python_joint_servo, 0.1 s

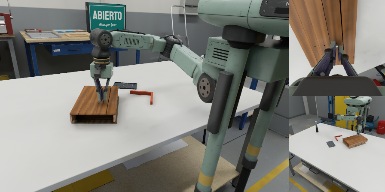R joints 17 101 -78 110 104 -97 131, 575 289 100, 0 0 -100, -59 -80 0, 5. Torso joints 560. Base. Camera -174 598 460, 75 -53 -40, -56 -83 5
arm.servo_j([0.296, 1.763, -1.369, 1.920, 1.824, -1.686, 2.295])
arm.gripper.move(0.005)
torso.move(0.560)
base.move(0.000, 0.000, 0.000)

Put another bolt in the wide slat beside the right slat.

arm.servo_j([0.288, 1.763, -1.375, 1.911, 1.825, -1.691, 2.293])
arm.gripper.move(0.006)
